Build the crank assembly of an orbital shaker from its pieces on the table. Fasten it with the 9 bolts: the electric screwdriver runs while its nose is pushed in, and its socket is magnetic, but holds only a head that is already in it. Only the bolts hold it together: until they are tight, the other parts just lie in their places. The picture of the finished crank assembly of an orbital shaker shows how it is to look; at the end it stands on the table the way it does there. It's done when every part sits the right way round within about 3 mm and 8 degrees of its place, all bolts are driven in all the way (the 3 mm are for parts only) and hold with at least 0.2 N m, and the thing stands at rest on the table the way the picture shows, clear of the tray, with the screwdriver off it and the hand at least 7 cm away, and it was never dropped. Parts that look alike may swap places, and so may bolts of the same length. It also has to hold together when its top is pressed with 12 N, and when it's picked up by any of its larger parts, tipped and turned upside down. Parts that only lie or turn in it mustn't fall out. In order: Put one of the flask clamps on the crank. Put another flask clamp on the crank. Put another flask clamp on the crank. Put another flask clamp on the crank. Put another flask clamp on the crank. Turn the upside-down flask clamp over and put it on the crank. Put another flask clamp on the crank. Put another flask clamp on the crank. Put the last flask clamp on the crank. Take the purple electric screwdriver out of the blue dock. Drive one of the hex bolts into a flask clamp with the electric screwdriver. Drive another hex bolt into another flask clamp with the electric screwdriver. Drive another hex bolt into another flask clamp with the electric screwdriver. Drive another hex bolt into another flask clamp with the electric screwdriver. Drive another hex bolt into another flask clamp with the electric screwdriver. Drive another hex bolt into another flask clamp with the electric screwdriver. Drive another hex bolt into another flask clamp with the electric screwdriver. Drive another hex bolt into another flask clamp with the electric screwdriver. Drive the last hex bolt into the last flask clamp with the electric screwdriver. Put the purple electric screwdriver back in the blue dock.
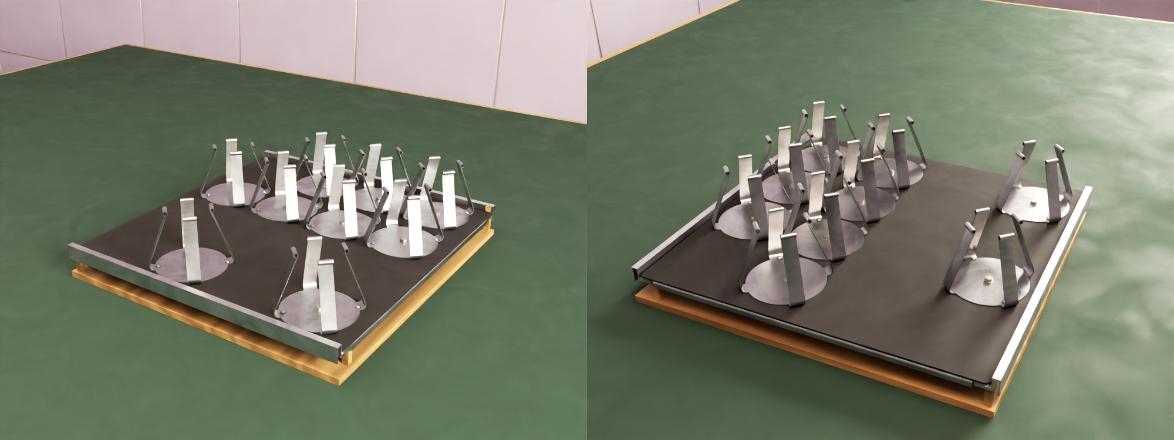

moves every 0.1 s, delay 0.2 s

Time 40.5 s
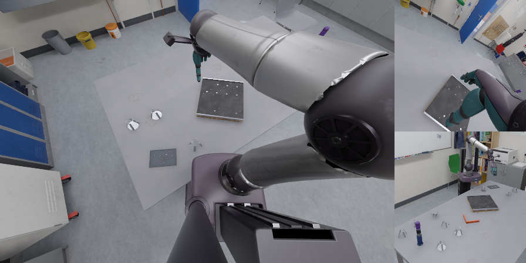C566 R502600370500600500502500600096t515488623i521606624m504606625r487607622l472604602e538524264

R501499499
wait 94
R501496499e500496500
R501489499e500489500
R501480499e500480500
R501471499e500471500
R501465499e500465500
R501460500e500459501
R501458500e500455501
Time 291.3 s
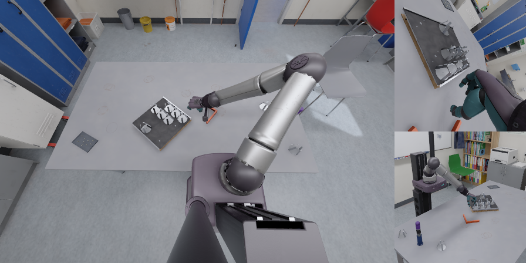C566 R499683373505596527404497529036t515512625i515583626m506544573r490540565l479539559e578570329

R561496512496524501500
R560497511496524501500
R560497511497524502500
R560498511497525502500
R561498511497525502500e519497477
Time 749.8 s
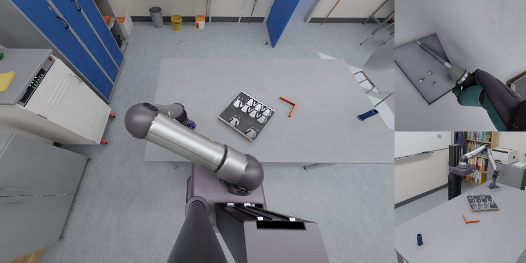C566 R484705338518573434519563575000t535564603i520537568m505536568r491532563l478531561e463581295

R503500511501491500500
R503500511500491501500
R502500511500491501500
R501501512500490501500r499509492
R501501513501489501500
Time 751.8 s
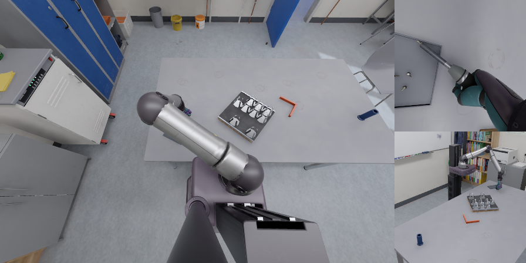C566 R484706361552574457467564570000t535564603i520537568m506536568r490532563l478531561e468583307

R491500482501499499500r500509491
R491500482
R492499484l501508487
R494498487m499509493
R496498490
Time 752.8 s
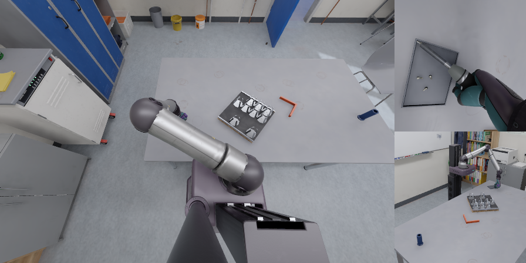C566 R478706353555573459466564569000t535564603i520537568m505536568r491532563l478531561e465582300

R501498497496502495500m500509493
R501499499502499500500
R500501501508495504500
R500502503513493508500
R499503504515492509500l500508488
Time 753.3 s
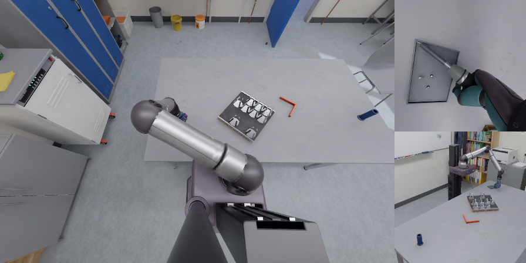C566 R479706352556568452471570566000t535564603i520537568m505536568r491532563l478531561e464585301

R499504504516492510500
R498504505516491510500
R498504505516491511500
R498504505516491511500
R498503504514493509500
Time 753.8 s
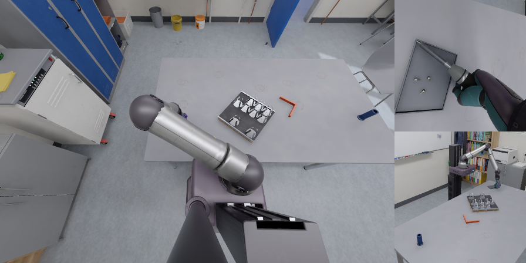C566 R478708355549582472456551574000t535564603i520537568m505536568r491532563l478531561e466578300

R498501502511494507500
R498500501508496504500r498510492
R500499500
R502497500501500498500l501509488
R505494499495502495500
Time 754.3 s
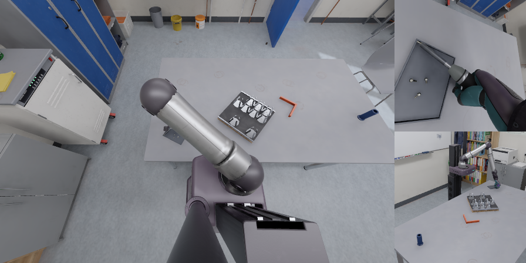C566 R476709357541591489445534576000t535564603i520537568m505536568r491532563l478531561e474572308

R507492498489505490500
R508490497483509486500
R507489496481510485500r499510492
R507489497483510486500e482527488
R506491498488507490500m500509493
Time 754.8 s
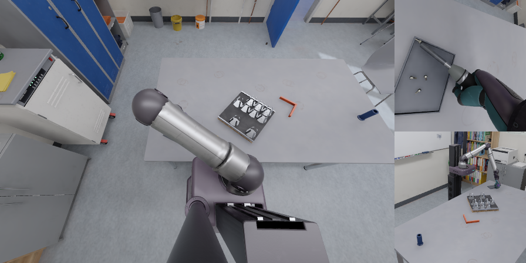C566 R479707356549584475454549574000t535564603i520537568m505536568r490532563l478531561e469575303

R505494498493504494500
hold
hold
hold
R500498500500500501500
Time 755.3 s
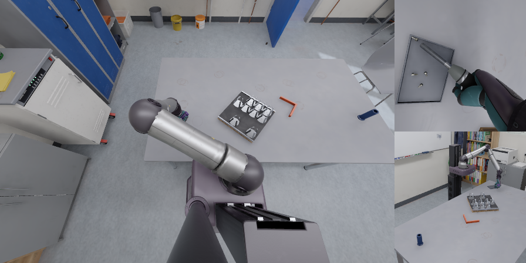C566 R481704355556573460466564569000t535564603i520537568m505536568r491532563l478531561e464582299

Rl500508488
hold
R501499499
R501499499
Ri500507490r500510492
R501499499500500501500
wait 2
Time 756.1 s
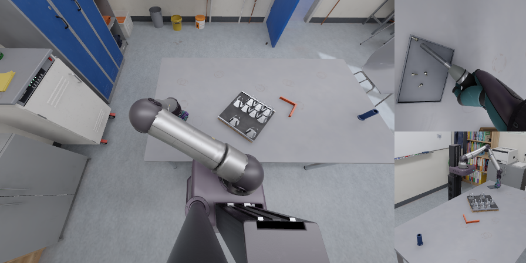C566 R481704355555573460466564569000t535564602i520537568m505536568r491532564l478531561e465582300

R500498500
Rr499509492
Ri501507489
hold
hold
hold
hold
Rr498509492
hold
hold
hold
hold
hold
Rm500508492
Rr499509491
hold
hold
hold
hold
hold
Rm500509493r500510492
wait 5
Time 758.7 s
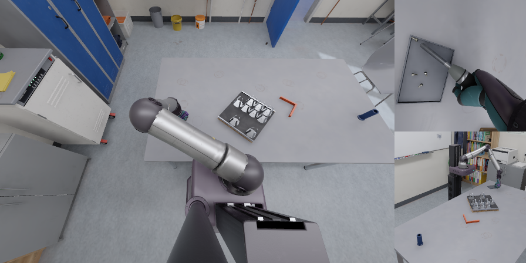C566 R481704355555573460466564569000t535564602i520538568m506536568r491532563l478531561e465582300

hold
R500497499499500499500r499510492
R499496500496500497500
R497493502490500492500
R495491504484501487500r498509492
R494490506479501483500
R493490507477501481500e501548526
R495491506480501483500i500507488
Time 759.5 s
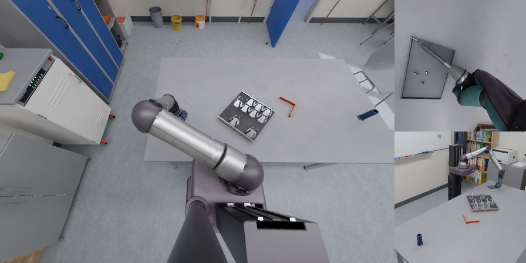C566 R479702355562562452473575561000t535564602i520538568m506536568r491532564l478531561e464585302

R496493504484500487500
R498495501
R499497500495500497500
hold
Rm499509493
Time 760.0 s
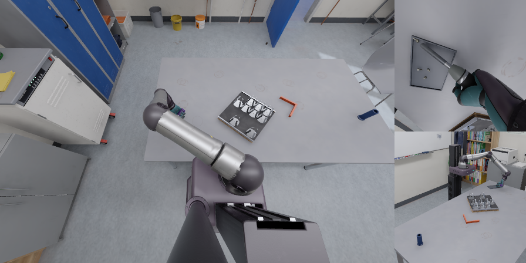C566 R478698357571536440489591541000t535564602i520537568m506536568r490532563l478531561e465601310

hold
hold
Rr500510492
hold
Rl501509488
Ri501507489
hold
hold
hold
Rm500509493
hold
hold
Rr498509491
hold
Rl500508488
hold
hold
hold
hold
Rr499510492
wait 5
Rm500508492
hold
Rr500510492
hold
hold
Rm500509493
hold
hold
Rr499509492
hold
hold
hold
R501500500502500502500r498509492
R500501500504498505500
R500503501507496508500
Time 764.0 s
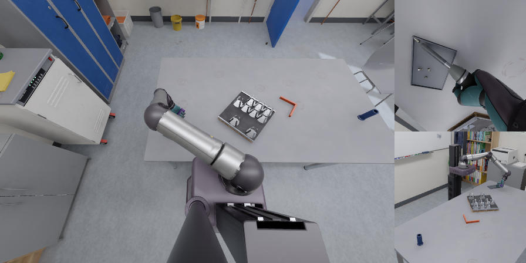C566 R478698357571535439490591540000t535564602i520537568m506536568r491532563l478531561e465602311

R499505502510493511500i500507488
R498506502513492513500
R498507502514491514500
R498507502513491514500
R498506502511492513500
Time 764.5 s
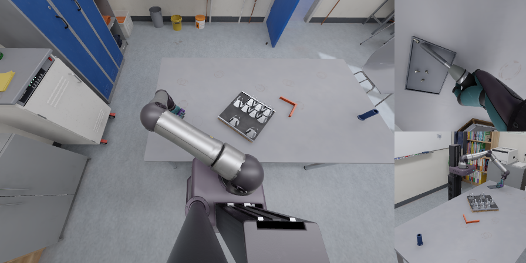C566 R477701358571547447479586547000t535564602i520537568m506536568r490532563l478531561e464596308

R499505501508494510500r500510492
R499504498
R499503497
R498501496
R499500496500501500500i501507489
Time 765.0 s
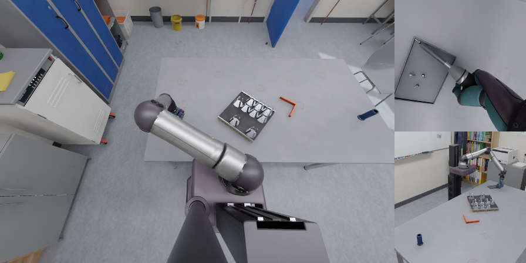C566 R476704360567564461461574555000t535564602i520537568m506536568r491532564l478531561e464589304

R501498496499502497500
R501497495496503494500
R501495495493504491500
R501494495491505489500
R500495495492505490500
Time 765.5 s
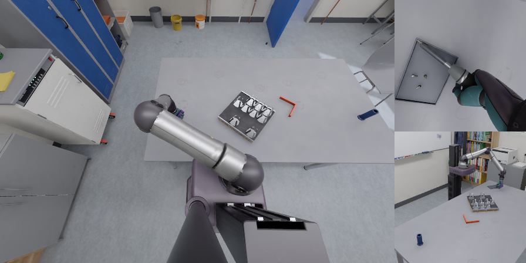C566 R476705358567562460463575555000t535564602i520537568m506536568r491532564l478531561e464589304

R500497497496502494500r499509491
R500500499502499501500
R499503501507495507500m499509493
R499505502511493511500
R498505502512492512500e498483488
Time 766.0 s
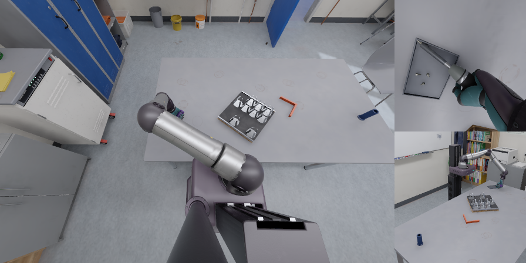C566 R476703357570552451473583549000t535564602i520537568m506536568r491532563l478531561e464594306

R498504502513492513500
R497504502513492513500
R497504502514492513500r498510492
R497504503514492512500
R497503503514492512500m500509493
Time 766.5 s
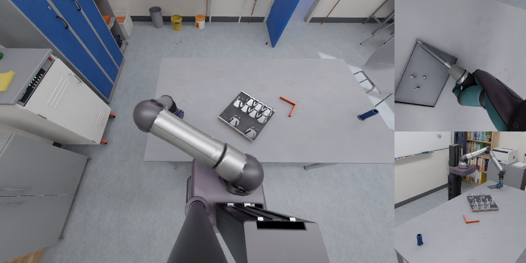C566 R475706359563569466456569557000t535564602i520537568m505536568r491532563l478531561e464586303

R496503502513492512500
R496503503513492512500
R496502502512493511500r499510492
R497500501510494508500
R498499500
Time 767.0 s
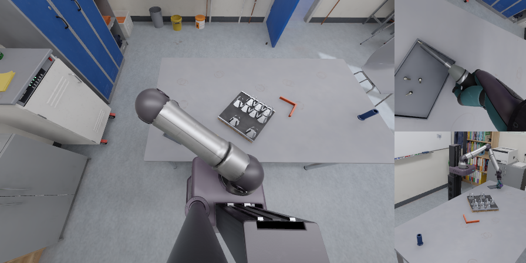C566 R473708362552584485439549562000t535564602i520537568m505536568r490532563l478531561e470577306

R499498500
R501497499499500498500
R504494499494504492500r500510492
R506492498488507486500
R507489497483510480500
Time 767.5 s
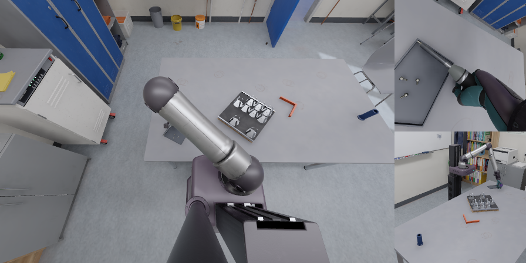C566 R473708363546588493433540563000t535564602i520537568m505536568r490532564l478531561e475573311

R508488496481511479500
R509489497484510481500
R508491498488508486500
hold
Rm500509493
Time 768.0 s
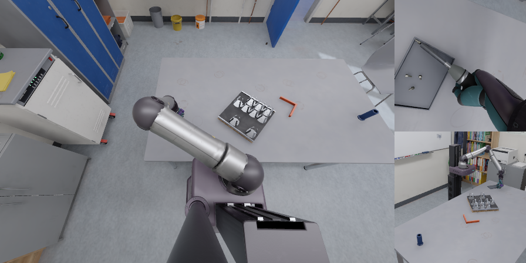C566 R476705361563571469453566558000t535564602i520537568m505536568r491532564l478531561e465585303

Rr498509491
hold
R501499499500500500500
hold
hold
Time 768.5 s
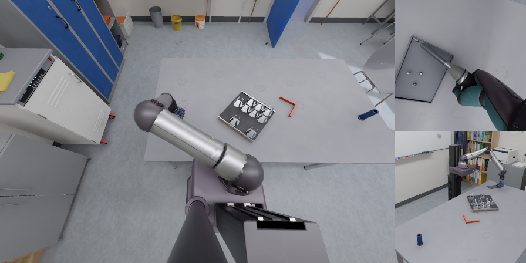C566 R477703361566565462461573556000t535564602i520537568m505536568r491532563l478531561e464588304

hold
hold
Rr499510492
hold
hold
Rl501509488
hold
hold
hold
hold
hold
hold
Rm500508492
hold
hold
hold
hold
hold
hold
hold
Rm500509493l500508488
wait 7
Ri500507490l500508487
hold
hold
hold
hold
hold
hold
Ri501507489r500509491l501508487
R500497500499501500500
R500496500498501498500
R500494499495502495500
R499493498492504491500
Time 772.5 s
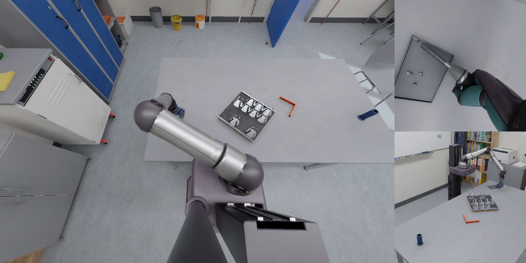C566 R477703361567564462461573556000t535564602i520537568m506536568r491532563l478531561e464588304

R499492497489505488500r499510492
R499492497488506486500
R499493496489505488500
R500494497491504490500r498509492e501524509
hold
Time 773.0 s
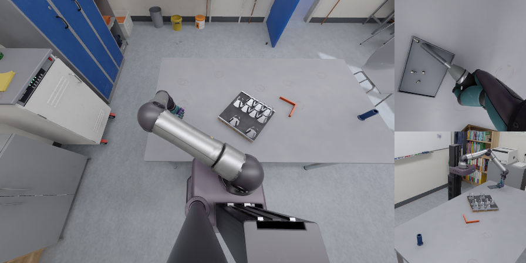C566 R477701360572550452474583548000t535564602i520538568m506536568r491532563l478531561e464595307

hold
hold
Rm499508493l501509488
hold
Ri500507489
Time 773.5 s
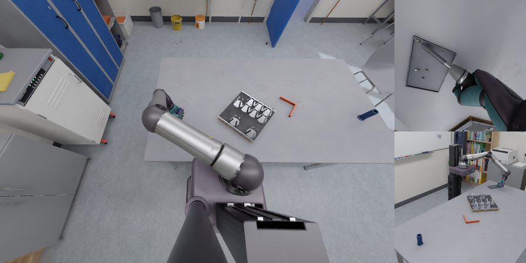C566 R477699359574539446483589542000t535564602i520537568m506536568r491532563l478531561e464601309

hold
hold
hold
hold
hold
hold
Rl500508488
hold
Ri501507489
hold
Rm500509493r499510492
hold
hold
hold
hold
hold
hold
hold
Rm500508492
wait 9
Rm500509493
hold
Rr499509491
Rl501508487
hold
hold
hold
R500499499
R499501497
R498503496
R498504495
R498504496
R498502496r499510492
R499501496
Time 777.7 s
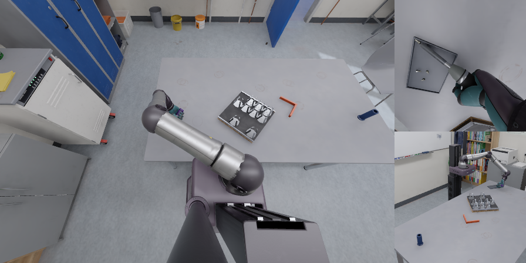C566 R476700358574539446483589542000t535564602i520537568m506536568r491532563l478531561e464602309

R499500496501500501500
R500501498503499503500
R500502499506497506500
R500503500509494510500
R499504501511493512500i500507489
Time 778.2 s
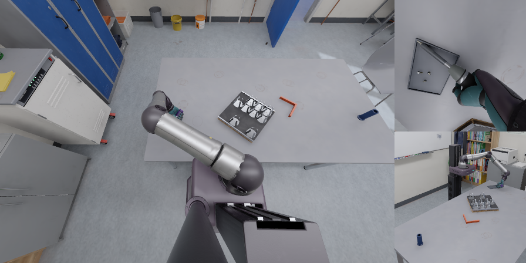C566 R476701357574541446482589542000t535564602i520537568m506536568r491532563l478531561e464601308

R499505502512492514500l501509488
R498505502513492515500
R498505503513492515500
R498505503513491515500
R498504503513491514500
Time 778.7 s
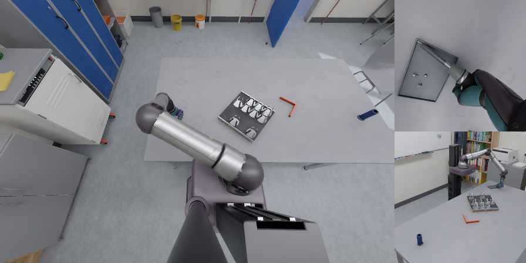C566 R475704359569559458465578551000t535564602i520537568m506536568r491532563l478531561e463592304

R498503503513492513500l500508488
R497502502511493511500
R498501500508495507500
R499499500504498503500
R500497501501500499500
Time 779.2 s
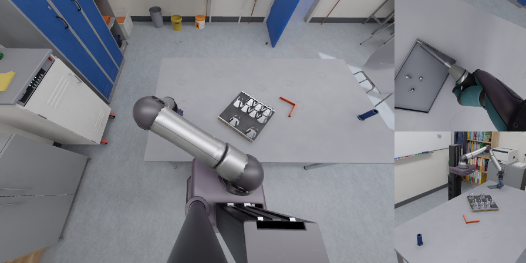C566 R474707362560577476446561558000t535564602i520537568m506536568r491532564l478531561e466583303

R502494501496502494500
R503491500490506487500
R505488498484510480500
R507486495480513476500e490546508
R508486495480513475500
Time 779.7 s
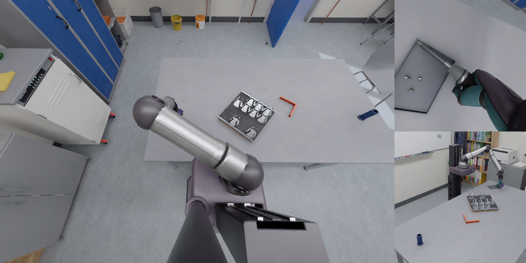C566 R474706362562575475448563558000t535564602i520537568m506536568r491532564l478531561e465584303

R507487496483511479500
R506490497488508484500
R504493498493505491500
Ri501506488l500508487
Rm499508492r498509492
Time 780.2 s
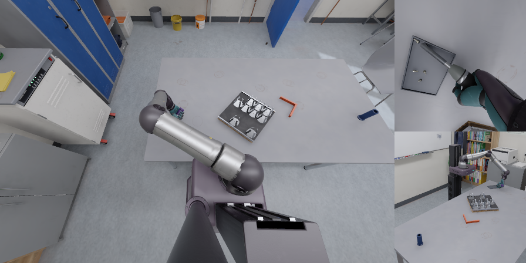C566 R477700360574544449479587544000t535564602i520538568m506536568r491532564l478531561e464599307

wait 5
Ri501507489l501509487
Rm500509493
Rr499510492
hold
hold
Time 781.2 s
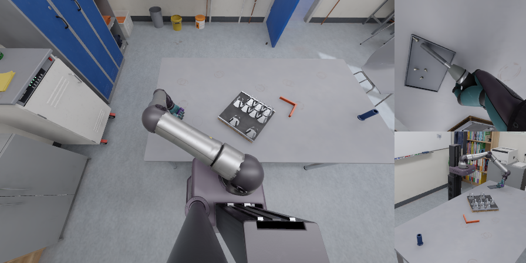C566 R477699359575539446483589542000t535564603i520537568m505536568r491532564l478531561e464602309

hold
hold
hold
hold
hold
hold
Ri500507489
hold
hold
Rr499509491
hold
hold
hold
hold
Ri501507489
Rr499510492
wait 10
Rm500509493
hold
hold
hold
hold
hold
hold
Rl500508488
hold
hold
hold
hold
hold
hold
hold
Rl500508487
hold
hold
hold
hold
hold
hold
Rl501508487
hold
hold
hold
hold
Rm500508492
hold
Ri500507490
hold
hold
hold
hold
Rm499509493
hold
R500499499501500502500
R500501499504498505500r498509492
R499503499508497510500
R499505499512495514500i501507489l501509488
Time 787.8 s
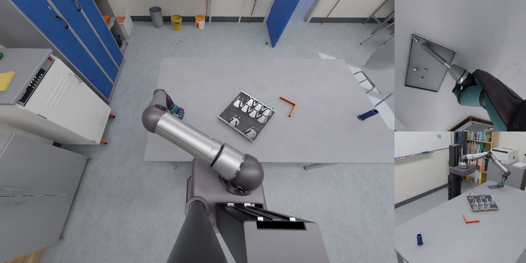C566 R477700359574540446483589542000t535564603i520538568m505536568r491532563l478531561e464602309

R499506500514494517500
R499508500516493518500
R500508500515493518500
R500508499514494516500
R500506499511496513500
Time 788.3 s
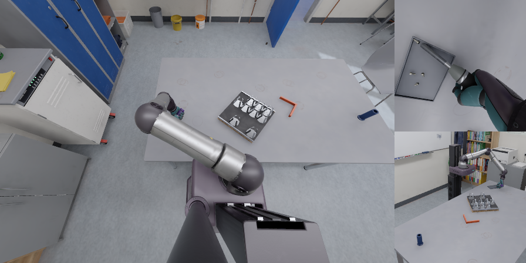C566 R476704360568562460463576554000t535564603i520538568m505536568r490532564l478531561e463592304

R499504498
R499502497m500508493r499510492
R500501496
R500500496500500500500
R501499496498501498500l500508487
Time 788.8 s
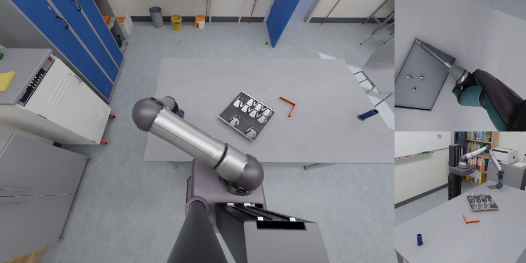C566 R475707360560574470451563560000t535564603i520537568m505536568r490532564l478531561e465584302

R501499496497502496500
Rr499509491
R500500498501499499500
R499501500506497504500
R498502501509495507500
